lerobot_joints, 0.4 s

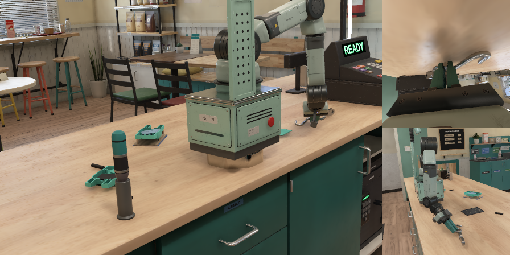R joints 97 67 -4 113 -44 -53 -2, 23 -558 23, 42 -64 -64, 80 59 -7, 10. Camera -1038 1251 552, 68 -69 -26, -72 -69 -5
{"j1.pos": 97.1, "j2.pos": 66.9, "j3.pos": -3.9, "j4.pos": 113.0, "j5.pos": -44.1, "j6.pos": -52.6, "j7.pos": -1.8, "grip.pos": 11}

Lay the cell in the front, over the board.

{"j1.pos": 95.3, "j2.pos": 62.7, "j3.pos": -3.7, "j4.pos": 112.3, "j5.pos": -47.1, "j6.pos": -41.6, "j7.pos": 4.8, "grip.pos": 0}
